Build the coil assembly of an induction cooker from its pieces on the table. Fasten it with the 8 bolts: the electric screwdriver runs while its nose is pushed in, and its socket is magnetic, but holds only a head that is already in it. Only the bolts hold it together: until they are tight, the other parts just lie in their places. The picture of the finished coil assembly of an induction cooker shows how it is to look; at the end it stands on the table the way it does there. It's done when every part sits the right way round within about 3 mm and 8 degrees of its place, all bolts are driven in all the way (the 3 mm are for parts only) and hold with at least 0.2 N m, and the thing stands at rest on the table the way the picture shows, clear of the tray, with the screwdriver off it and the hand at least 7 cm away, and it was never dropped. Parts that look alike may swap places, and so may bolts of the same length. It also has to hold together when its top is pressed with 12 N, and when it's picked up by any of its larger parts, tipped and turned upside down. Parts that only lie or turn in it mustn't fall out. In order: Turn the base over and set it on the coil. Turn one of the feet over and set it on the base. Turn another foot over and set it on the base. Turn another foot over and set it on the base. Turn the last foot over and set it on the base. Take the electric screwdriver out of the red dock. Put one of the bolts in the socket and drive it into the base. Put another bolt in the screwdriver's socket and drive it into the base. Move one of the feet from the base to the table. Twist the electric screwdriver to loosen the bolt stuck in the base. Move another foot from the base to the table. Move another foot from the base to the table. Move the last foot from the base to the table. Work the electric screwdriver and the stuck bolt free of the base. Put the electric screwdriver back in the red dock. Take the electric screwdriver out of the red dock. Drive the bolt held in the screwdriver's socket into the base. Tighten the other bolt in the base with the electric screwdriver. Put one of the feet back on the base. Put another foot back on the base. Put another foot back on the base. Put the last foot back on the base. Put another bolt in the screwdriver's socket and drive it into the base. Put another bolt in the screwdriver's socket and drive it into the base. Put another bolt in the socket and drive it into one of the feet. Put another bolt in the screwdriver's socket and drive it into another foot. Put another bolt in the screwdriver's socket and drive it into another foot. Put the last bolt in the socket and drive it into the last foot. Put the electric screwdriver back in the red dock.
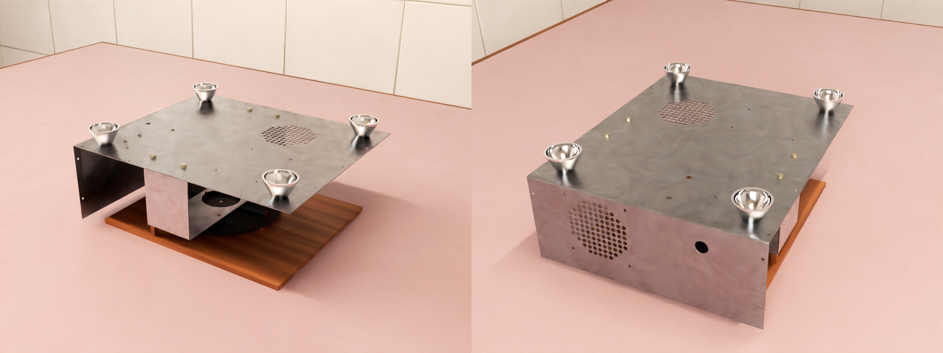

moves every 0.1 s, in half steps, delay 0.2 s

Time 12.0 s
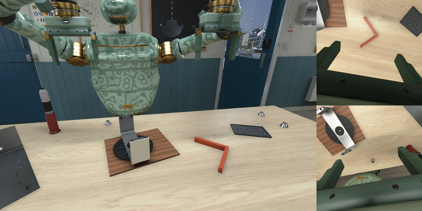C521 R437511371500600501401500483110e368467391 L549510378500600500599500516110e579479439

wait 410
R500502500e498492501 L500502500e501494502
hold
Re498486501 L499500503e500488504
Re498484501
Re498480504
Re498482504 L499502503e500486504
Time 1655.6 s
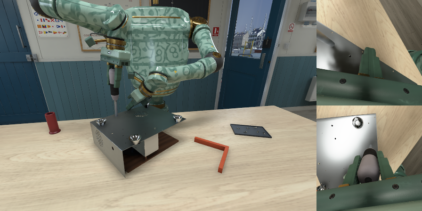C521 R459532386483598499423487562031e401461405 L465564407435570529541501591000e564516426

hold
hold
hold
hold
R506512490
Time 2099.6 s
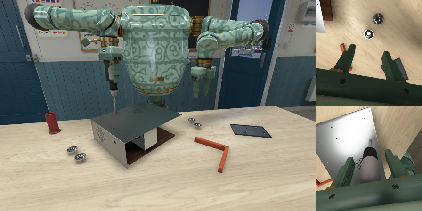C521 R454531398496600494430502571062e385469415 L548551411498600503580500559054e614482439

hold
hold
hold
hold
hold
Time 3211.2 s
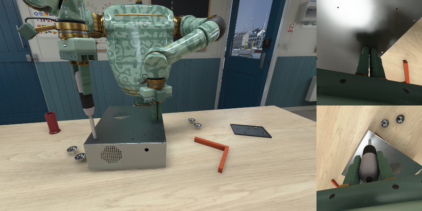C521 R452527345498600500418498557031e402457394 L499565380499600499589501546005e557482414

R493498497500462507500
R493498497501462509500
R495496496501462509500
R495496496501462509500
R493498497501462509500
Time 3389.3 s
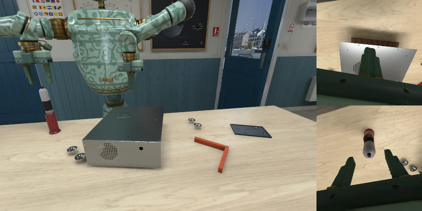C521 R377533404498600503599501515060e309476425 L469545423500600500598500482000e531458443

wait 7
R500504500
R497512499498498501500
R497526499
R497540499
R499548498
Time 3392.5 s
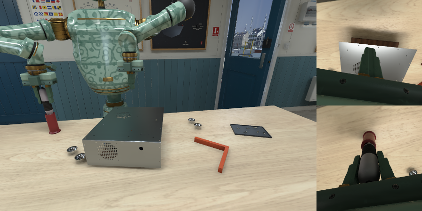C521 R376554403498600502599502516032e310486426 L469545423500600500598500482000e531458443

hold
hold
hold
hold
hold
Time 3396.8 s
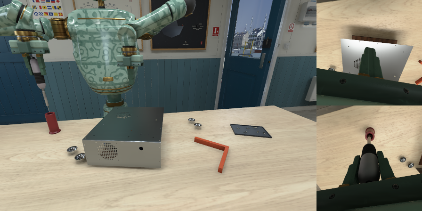C521 R378524403498600502599501516032e311474425 L472539422500600499598500482000e534454444

R508496498 B519540500
B522547500
L499498503 B524550500
B524550500
B523549500
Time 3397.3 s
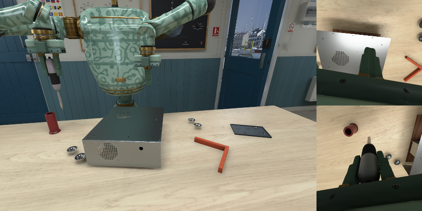C521 R402524396498600502599502516032e335474418 L496539415500600500598500482000e558454437

B520543500
B516535500
B512526500
B507515500
hold
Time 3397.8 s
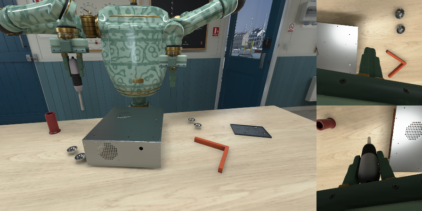C521 R426524389498600502599502516032e358474411 L520539408499600500598501482000e581454430

hold
hold
hold
hold
hold
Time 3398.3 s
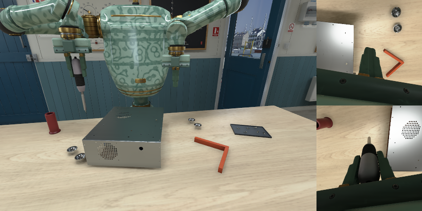C521 R426524389498600502599502516032e359474411 L520539408500600500598500482000e582454430

hold
hold
hold
hold
hold
hold
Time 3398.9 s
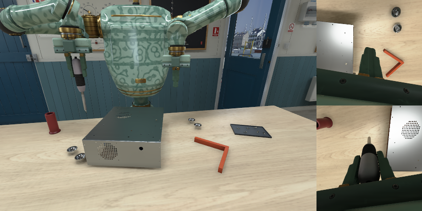C521 R426524389498600502599502516032e359474411 L520539408500600500598500482000e582454430

hold
hold
hold
hold
hold
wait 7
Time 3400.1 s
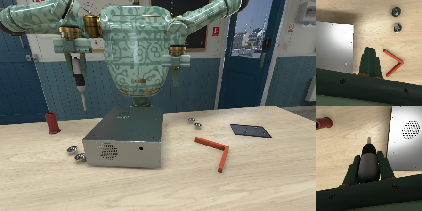C521 R426524389498600502599502516032e359474411 L520539408500600500598500482000e582454430

hold
hold
hold
hold
hold
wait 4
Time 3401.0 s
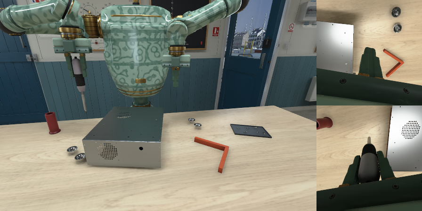C521 R426524389498600502599502516032e359474411 L520539408500600500598500482000e582454430

hold
hold
hold
hold
hold
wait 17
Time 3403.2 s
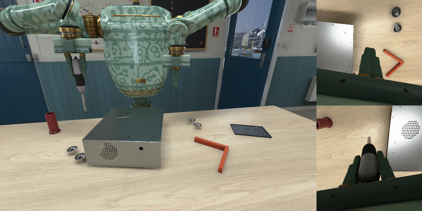C521 R426524389498600502599502516032e359474411 L520539408500600500598500482000e582454430

hold
hold
hold
hold
hold
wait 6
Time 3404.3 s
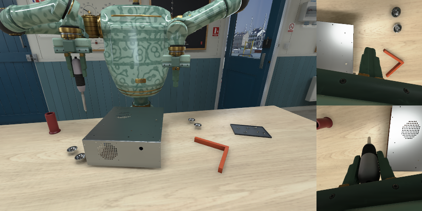C521 R426524389498600502599502516032e359474411 L520539408500600500598500482000e582454430

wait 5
L500500500500500500518
R504498500501502497500 L496500498498500504500
R508498498502502492500 L489502493494500506500
R515496498506506483500 L481502484492502510500
R521496497509508476500 L470502474487502517500
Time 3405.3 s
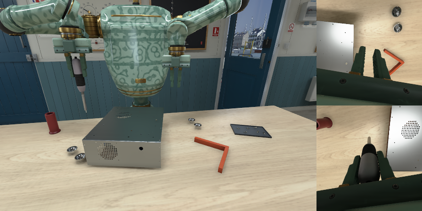C521 R427524389500600503599500515032e359475411 L519539408498600498598502482018e583455430

R527494495509510472500 L461504465483502522500
R530494496510512471500 L456506461479504524500
R530494496514512468500 L452506459477504528500
R531492493513510467500 L452506459477502528500
R530492491513510467500 L452504459476502526500
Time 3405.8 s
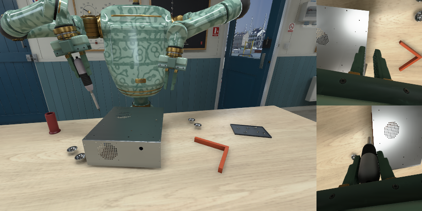C521 R435523388528595512596471504032e356481415 L508541398477596482596518477018e584463430

R528492492514510468500 L450502460474504527500
R528492492515510470500 L451502462477504528500
R530492491517510469500 L451502462477502528500
R530490491517510469500 L451502462476502526500
R528490492517508469500 L452502459474502527500
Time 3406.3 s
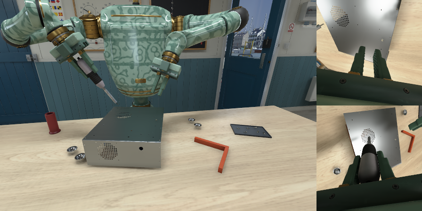C521 R443521385556580521583445490032e355487417 L494542386455582464588535469018e585476429

R528490492517508469500 L451500457474502527500
R528490492517508469500 L452500459476502526500
R524490493516508472500 L459500462479502524500
R521488492515506475500 L466500467480502521500
R518490494511504479500 L477498477486500515500
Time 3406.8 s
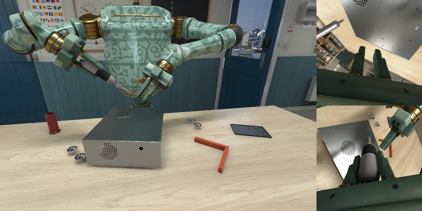C521 R450519383576559527565428475032e357495419 L483543376439562451579546459018e581493430

R511496498506502487500 L486498488492500510500
R504498500503502493500
L498498501497500502500
hold
hold
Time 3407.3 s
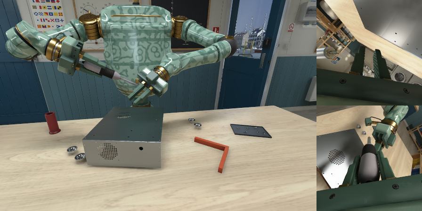C521 R453518381584546528554422467032e358498419 L478543371433551446574549454018e579499431

hold
hold
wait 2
L500500500
hold
hold
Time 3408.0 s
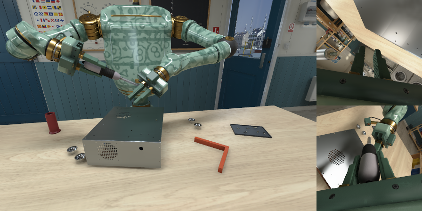C521 R453518381584546528554422467032e358498419 L478543371433550446574549454018e579500431

hold
hold
hold
hold
hold
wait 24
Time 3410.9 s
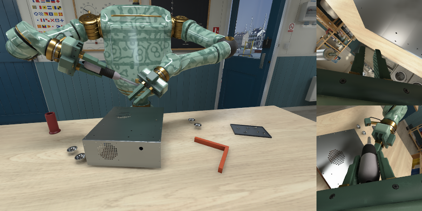C521 R453518381584546528554422467032e358498419 L478543371433550446574549454018e579500431

hold
hold
hold
hold
hold
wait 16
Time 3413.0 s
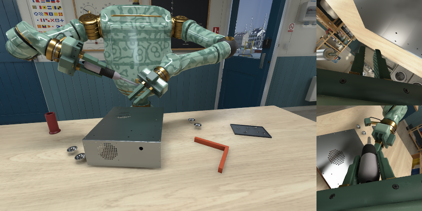C521 R453518381584546528554422467032e358498419 L478543371433550446574549454018e579500431

hold
hold
hold
hold
hold
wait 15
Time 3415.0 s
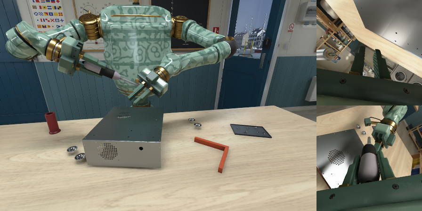C521 R453518381584546528554422467032e358498419 L478543371433550446574549454018e579500431

hold
hold
hold
hold
hold
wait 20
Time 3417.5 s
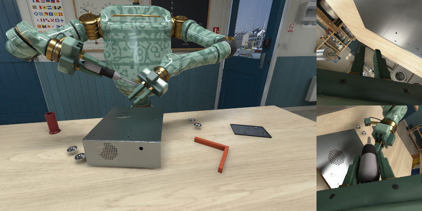C521 R453518381584546528554422467032e358498419 L478543371433550446574549454018e579500431

hold
hold
hold
hold
hold
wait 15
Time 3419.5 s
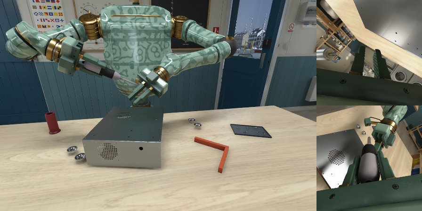C521 R453518381584546528554422467032e358498419 L478543371433550446574549454018e579500431

hold
hold
hold
hold
hold
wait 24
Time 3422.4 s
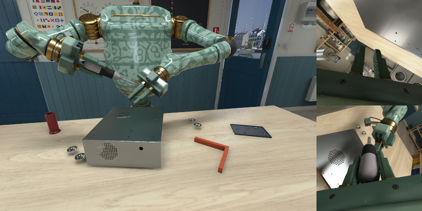C521 R453518381584546528554422467032e358498419 L478543371433550446574549454018e579500431

hold
hold
hold
hold
hold
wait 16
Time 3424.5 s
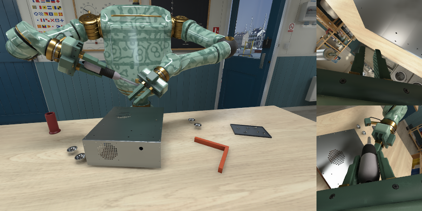C521 R453518381584546528554422467032e358498419 L478543371433550446574549454018e579500431

hold
hold
hold
hold
hold
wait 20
